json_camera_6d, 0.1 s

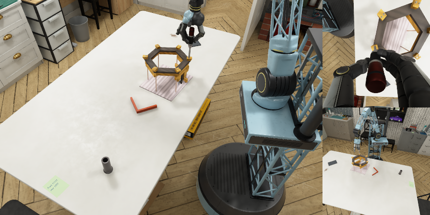R 175 -406 1488, -3 67 75, -92 -32 25, 15, tips 0 -24 174, 30 11 175, 0 15 177, -30 95 176. Base. Camera 1154, 0 -68 -73
{"arm": {"position": [0.175, -0.406, 1.488], "rotation": [-0.402, 0.675, -0.619, -0.915, -0.318, 0.248], "gripper": 0.015, "thumb": [0.000, -0.024, 0.174], "index": [0.030, 0.011, 0.175], "middle": [0.000, 0.015, 0.177], "ring": [-0.030, 0.095, 0.176]}, "base": [0.000, 0.000, 0.000]}

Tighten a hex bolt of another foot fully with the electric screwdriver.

{"arm": {"position": [0.175, -0.404, 1.491], "rotation": [-0.402, 0.675, -0.619, -0.915, -0.317, 0.249], "gripper": 0.001, "thumb": [0.000, -0.004, 0.167], "index": [0.030, -0.002, 0.170], "middle": [0.000, -0.005, 0.168], "ring": [-0.030, 0.095, 0.176]}, "base": [0.000, 0.000, 0.000]}
